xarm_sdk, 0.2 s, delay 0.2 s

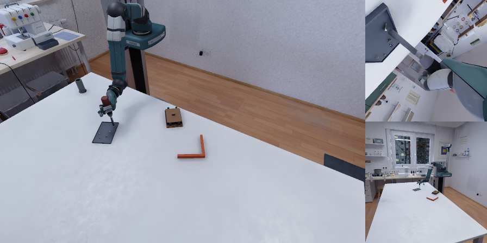R 265 -682 142, -30 -95 -1, 95 -30 9, 0, tips 35 64 103, 20 39 66, 5 39 65. Base. Camera 942 -1101 780, -31 63 -71, 89 46 2
arm.set_servo_cartesian([264.5, -682.3, 142.5, 98.7, 84.7, -8.9])
arm.set_gripper_position(0)
arm.move_thumb(34.8, 64.5, 102.6)
arm.move_index(20.0, 38.7, 65.7)
arm.move_middle(5.3, 39.1, 64.5)
base.move(0.0, 0.0, 0.0)

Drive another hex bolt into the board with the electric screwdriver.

arm.set_servo_cartesian([261.6, -671.8, 137.2, 100.7, 84.6, -6.8])
arm.move_thumb(34.2, 65.6, 102.0)
arm.move_index(21.5, 47.8, 57.8)
arm.move_middle(6.0, 47.5, 57.6)
base.move(0.2, 0.0, 0.0)
